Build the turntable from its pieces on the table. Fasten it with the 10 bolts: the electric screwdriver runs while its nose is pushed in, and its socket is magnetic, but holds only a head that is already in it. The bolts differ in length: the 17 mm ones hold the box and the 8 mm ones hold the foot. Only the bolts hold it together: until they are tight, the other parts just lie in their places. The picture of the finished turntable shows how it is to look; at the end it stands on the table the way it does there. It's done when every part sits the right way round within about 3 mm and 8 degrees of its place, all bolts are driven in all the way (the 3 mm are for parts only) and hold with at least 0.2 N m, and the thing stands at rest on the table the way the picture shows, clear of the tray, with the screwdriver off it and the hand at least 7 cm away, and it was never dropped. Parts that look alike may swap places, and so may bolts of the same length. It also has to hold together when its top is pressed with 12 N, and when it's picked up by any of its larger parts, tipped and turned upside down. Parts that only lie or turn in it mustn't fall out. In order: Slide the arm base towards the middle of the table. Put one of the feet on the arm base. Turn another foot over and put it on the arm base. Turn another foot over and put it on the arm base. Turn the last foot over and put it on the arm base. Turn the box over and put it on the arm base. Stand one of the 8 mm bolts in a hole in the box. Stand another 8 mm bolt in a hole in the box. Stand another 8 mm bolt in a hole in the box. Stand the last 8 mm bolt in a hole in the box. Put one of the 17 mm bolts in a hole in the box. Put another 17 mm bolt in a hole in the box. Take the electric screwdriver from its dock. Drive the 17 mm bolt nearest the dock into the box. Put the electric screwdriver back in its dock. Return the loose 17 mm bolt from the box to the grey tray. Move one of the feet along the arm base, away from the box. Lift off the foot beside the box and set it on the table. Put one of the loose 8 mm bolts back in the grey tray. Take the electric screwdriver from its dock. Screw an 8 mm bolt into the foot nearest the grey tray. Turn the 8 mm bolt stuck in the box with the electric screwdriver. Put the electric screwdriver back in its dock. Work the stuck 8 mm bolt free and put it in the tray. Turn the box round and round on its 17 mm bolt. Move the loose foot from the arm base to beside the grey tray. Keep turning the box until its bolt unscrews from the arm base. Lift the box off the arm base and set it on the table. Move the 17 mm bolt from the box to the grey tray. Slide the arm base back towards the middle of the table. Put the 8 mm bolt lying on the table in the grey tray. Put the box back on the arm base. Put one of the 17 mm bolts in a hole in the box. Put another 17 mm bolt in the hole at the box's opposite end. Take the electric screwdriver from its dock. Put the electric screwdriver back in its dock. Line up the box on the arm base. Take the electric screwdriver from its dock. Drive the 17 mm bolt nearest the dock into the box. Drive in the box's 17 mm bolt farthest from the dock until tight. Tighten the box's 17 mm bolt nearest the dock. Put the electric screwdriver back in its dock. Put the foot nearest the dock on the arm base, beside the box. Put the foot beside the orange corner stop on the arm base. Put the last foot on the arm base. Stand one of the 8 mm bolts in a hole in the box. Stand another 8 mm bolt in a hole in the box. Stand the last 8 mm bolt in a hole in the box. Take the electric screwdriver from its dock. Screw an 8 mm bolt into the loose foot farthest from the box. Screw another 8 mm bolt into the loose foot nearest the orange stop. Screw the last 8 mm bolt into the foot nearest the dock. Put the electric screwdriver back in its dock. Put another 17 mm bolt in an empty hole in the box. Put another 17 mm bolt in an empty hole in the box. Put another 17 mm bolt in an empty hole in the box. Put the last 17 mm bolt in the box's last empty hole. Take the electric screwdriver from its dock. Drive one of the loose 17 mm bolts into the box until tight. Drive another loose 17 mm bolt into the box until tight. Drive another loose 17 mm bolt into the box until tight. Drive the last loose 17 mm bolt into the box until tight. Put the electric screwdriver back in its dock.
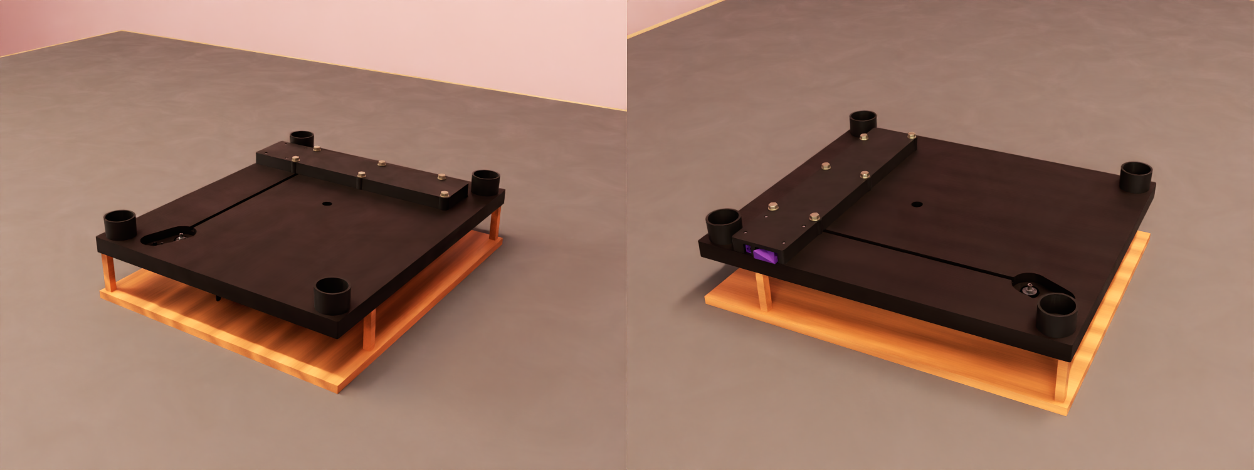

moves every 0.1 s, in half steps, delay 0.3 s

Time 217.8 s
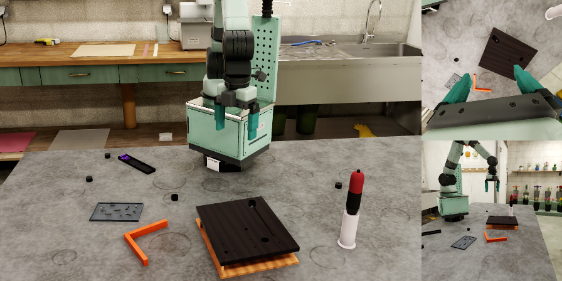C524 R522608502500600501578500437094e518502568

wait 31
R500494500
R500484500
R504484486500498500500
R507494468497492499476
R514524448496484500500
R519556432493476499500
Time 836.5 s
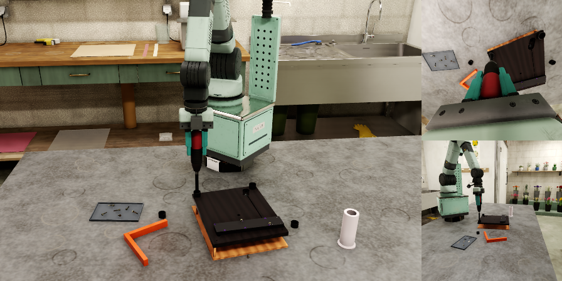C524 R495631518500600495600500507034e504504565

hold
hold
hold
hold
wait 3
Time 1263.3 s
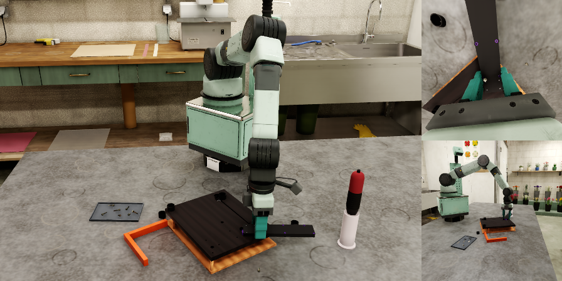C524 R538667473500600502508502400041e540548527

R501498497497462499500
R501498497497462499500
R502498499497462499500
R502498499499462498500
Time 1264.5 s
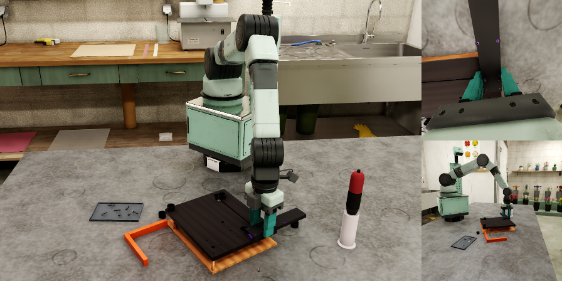C524 R540667475500600502566501425041e535546527

R496500500499462498500
R496498500499464498500
R496498500499468498500
R496500500500472500500
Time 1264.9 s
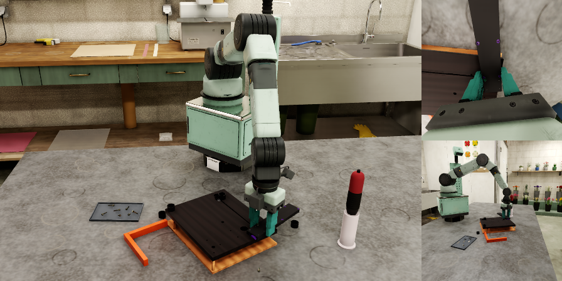C524 R540667475500600501581501442041e534546527

R496500500500478500500
hold
R495500498499488498500
hold
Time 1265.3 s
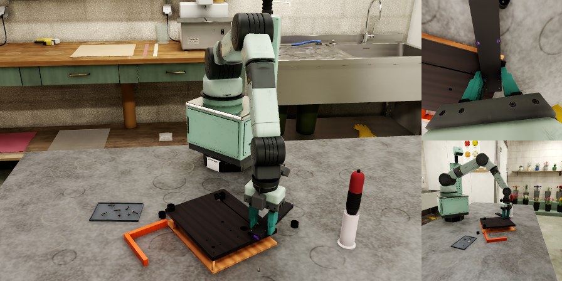C524 R540667476499600501587501451041e533545527

hold
hold
hold
hold
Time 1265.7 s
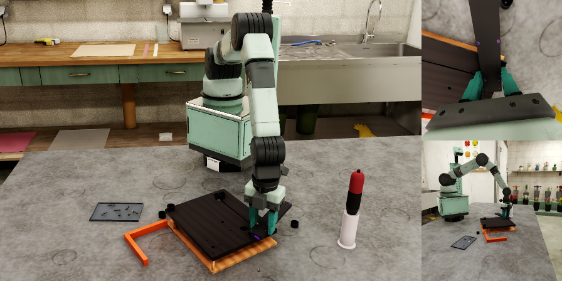C524 R540667475500600501588501453041e532545527

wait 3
R496502500500492500500
R496500500502490499500
R497500502502484499500
R497500502500476500500
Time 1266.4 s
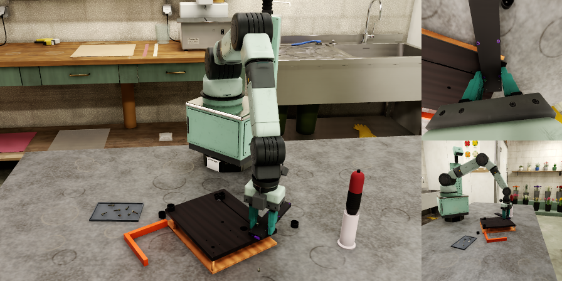C524 R540667475499600500589501454041e532545527

R495502503500468500500
R495502503502464499500
R495500503502464499500
R495502503501462497500
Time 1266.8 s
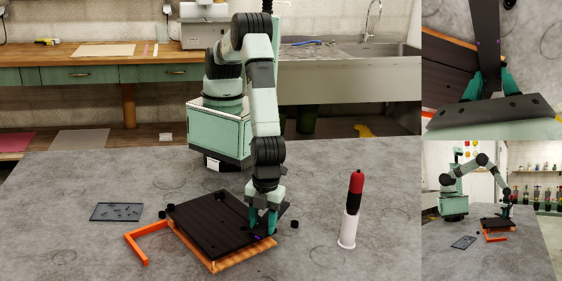C524 R540667476499600500593501462041e531545527

R495502503501462497500
R495502503500462500500
R495500503502462499500
R493500504502462499500
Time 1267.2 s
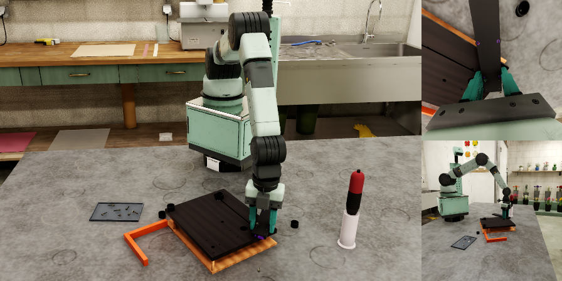C524 R540667476500600500598500479041e529545527

R493500504500462500500
R493502504500462500500
R492500502502464499500
R492500502502462499500
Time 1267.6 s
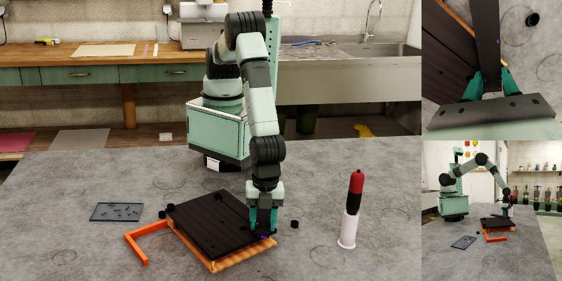C524 R540667477500600501600500501041e527544526

R492500502500462500500
R492502502500462500500
R491500500502462499500
R491500500502464499500
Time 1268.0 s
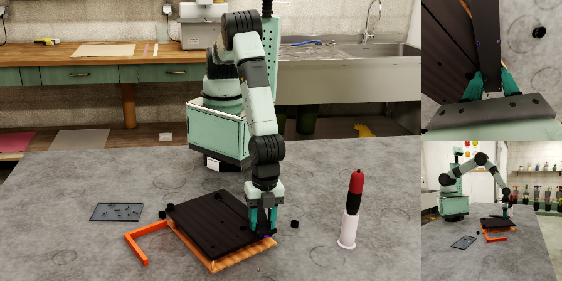C524 R540667478500600500597500524041e525544526

R491500500502466499500
R492502502501468502500
R492502502501476502500
R492502502503478501500
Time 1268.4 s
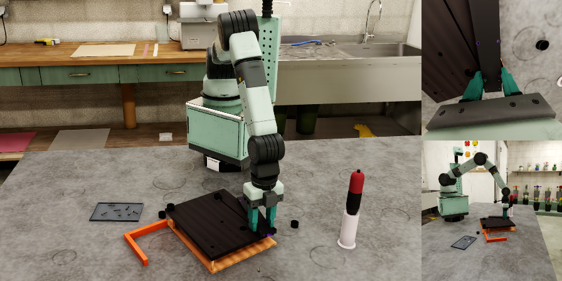C524 R539667478500600500590500544041e522544526

R491500500503482501500
hold
hold
hold
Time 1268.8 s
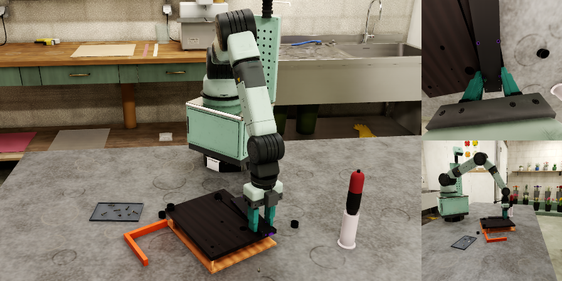C524 R539667478500600500586500551041e521544526

hold
hold
hold
hold
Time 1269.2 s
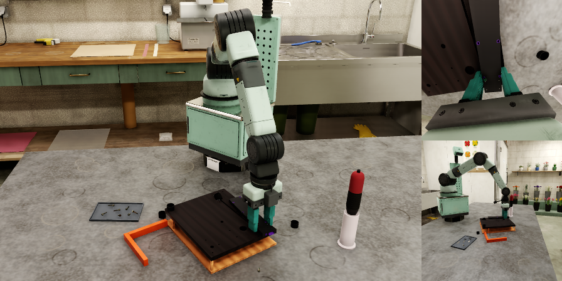C524 R539667478500600500585500553041e521544526

hold
R494502501503492501500
R494502501500488500500
R494502501502484499500
R491500500502478499500
R491500500503470501500
R489500501503466501500
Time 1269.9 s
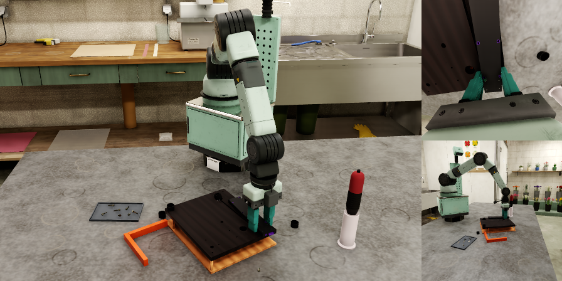C524 R539667479500600500584500555041e521544526

R489502501501464502500
R489502501501464502500
R489502501501464502500
R489500501503464501500
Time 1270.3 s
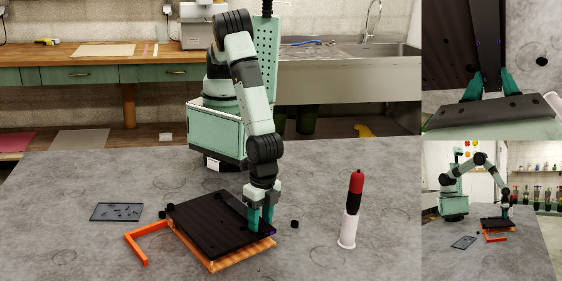C524 R539667479500600500574500568041e519544526

R489500501503464501500
R489502501501464502500
R489502501501464502500
R488500500501464502500
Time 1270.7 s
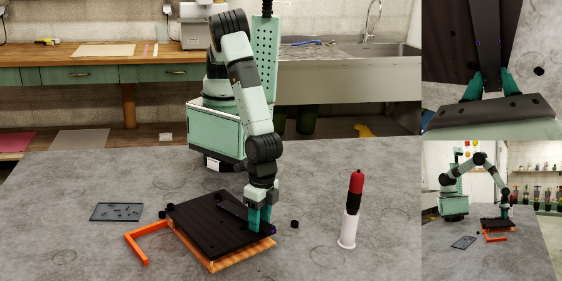C524 R538667479500600500561500579041e516544526

R488500500503464501500
R487500498501464502500
R488502500501464502500
R488502500501466502500
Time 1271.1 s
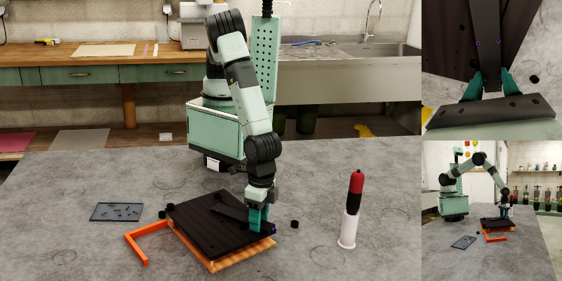C524 R538667479500600500545500590041e514545525

R488500500501464502500
R487500498501464502500
R489500497501466502500
R489502497501466502500
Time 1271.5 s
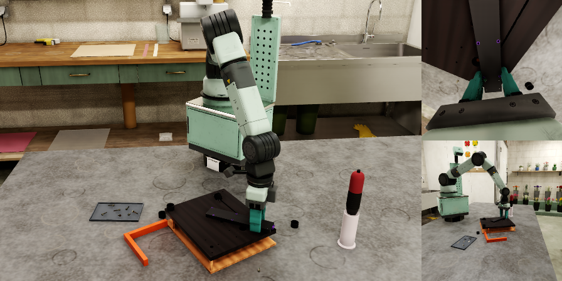C524 R537667480500600500526500596041e511545525

R490502499501468502500
R490500499502472503500
R490500499502476503500
R490500499502480503500
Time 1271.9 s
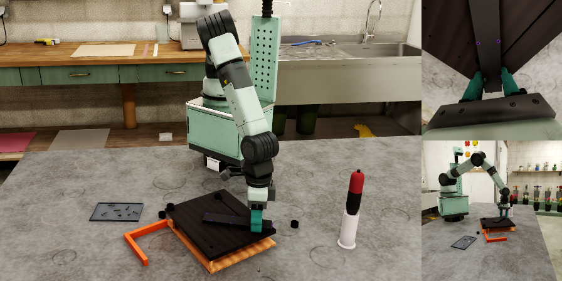C524 R536667479501600500507500600041e509546525

R493500499501484502500
hold
R493500499
hold
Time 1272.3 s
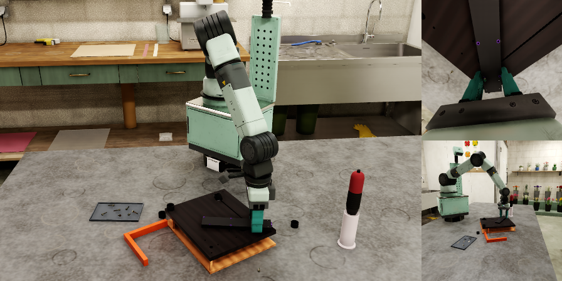C524 R536667479501600500497500600041e508546525

hold
hold
hold
hold
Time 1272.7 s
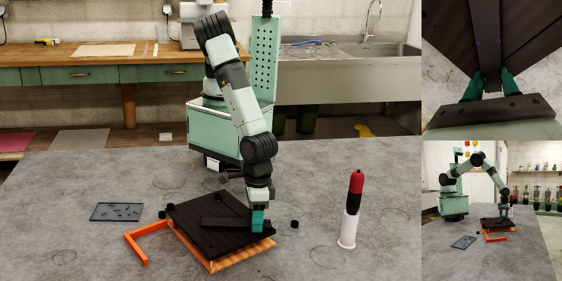C524 R536667479501600500496500600041e508546525

hold
hold
hold
hold
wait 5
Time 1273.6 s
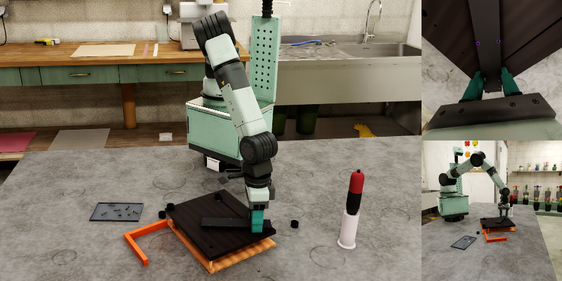C524 R536667479501600499495501600041e507546525

hold
hold
hold
hold
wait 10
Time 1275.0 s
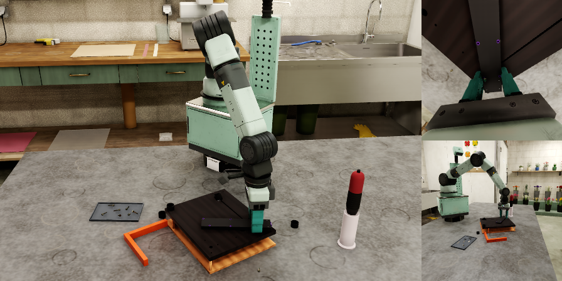C524 R536667479501600499494501600041e507546525

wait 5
R494498501504498503500
hold
hold
hold
R496500500
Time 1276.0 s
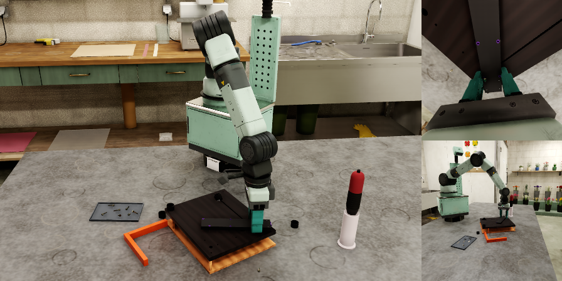C524 R536667479501600499494501600041e507546525

hold
hold
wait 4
R496500500504498503515
R496500500504498503513
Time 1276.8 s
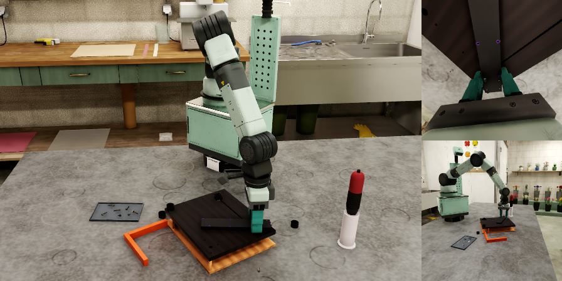C524 R535667479501600499494501600041e507546525

R497500502
hold
R501498502
R501490502
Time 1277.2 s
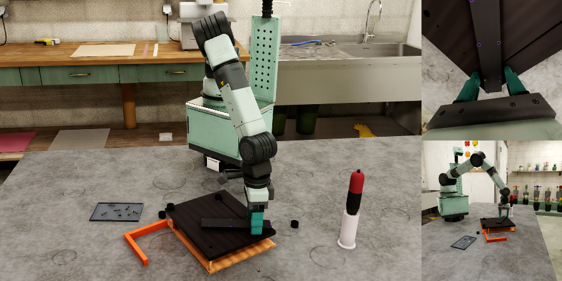C524 R535667479500600500493500600054e507547525

R501484502
R503482501
R504486500500504500500
R502492499500516500500
